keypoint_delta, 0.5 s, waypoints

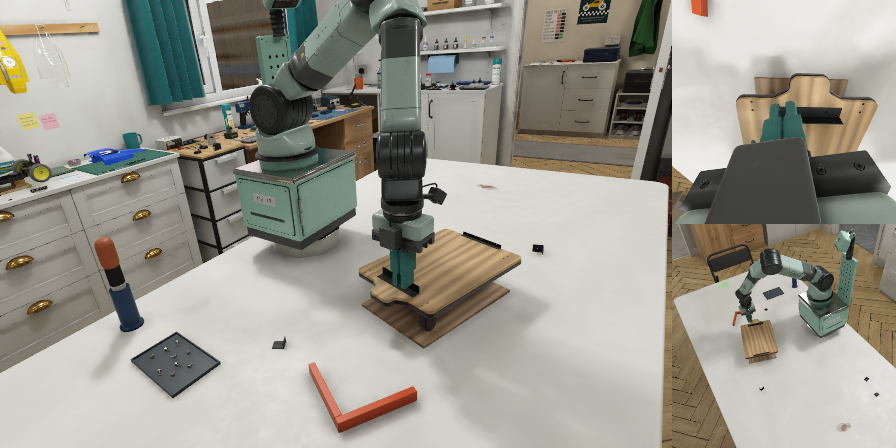R 89 395 621, 0 100 0, -75 0 66, 6. Camera 517, -3 41 91, 100 8 0

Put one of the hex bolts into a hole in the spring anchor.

R501508500495500506504499498
